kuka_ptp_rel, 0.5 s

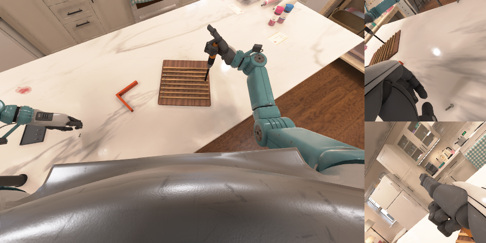R joints 35 13 -3 71 106 -69 7, 561 -107 215, -26 96 7, 96 26 6, 0, tips 65 95 79, 22 38 60, 5 36 56. L joints -8 72 0 89 111 -72 -94, 339 454 39, 0 0 -100, -16 99 0, 2, tips 17 -34 106, 18 -60 108, 6 -43 74. Torso joints 280. Base. Head -4 68. Camera 136 -5 549, 37 -2 -93, -7 -100 0

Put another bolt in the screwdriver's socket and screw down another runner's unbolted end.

R: PTP_REL {A1 -0.01, A2 -0.58, A3 0.96, A4 -0.29, A5 -0.78, A6 -0.76, A7 -0.07}
L: PTP_REL {A1 -0.13, A2 0.09, A3 0.09, A4 0.25, A5 -0.03, A6 0.11, A7 0.21}
L: GRIP(1.9)
